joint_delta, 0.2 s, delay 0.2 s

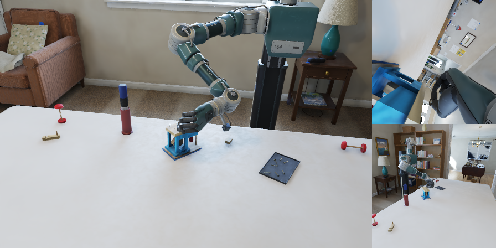R joints 82 52 -116 101 2 -96 40, 576 -396 130, 6 -97 -22, 100 6 0, 0, tips 17 41 106, 19 51 107, 6 44 71, -10 41 63, -21 40 57. Torso joints 655. Base. Camera 1442 -235 662, -85 -12 -51, -15 99 1

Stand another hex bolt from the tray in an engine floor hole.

R504514516511521521504500t500501500i500499500m500500500r500500499l500500500 B500500500
